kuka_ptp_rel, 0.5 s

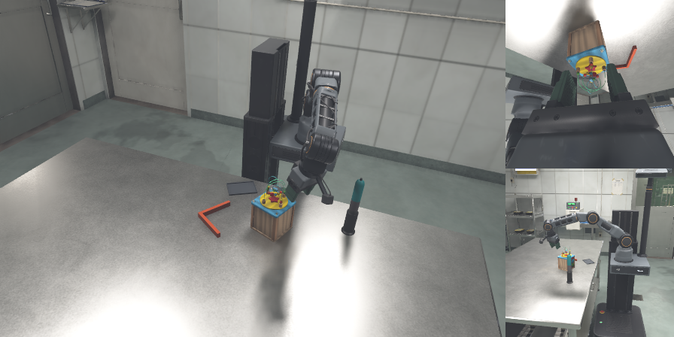R joints 79 49 57 -14 87 135, 121 -552 225, -27 17 -95, -52 -85 0, 52. Torso joints 480. Base. Camera 270 -1441 872, -27 80 -54, 94 35 5

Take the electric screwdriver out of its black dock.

PTP_REL {A1 -6.28, A2 -18.46, A3 23.17, A4 9.90, A5 -14.05, A6 -4.93}
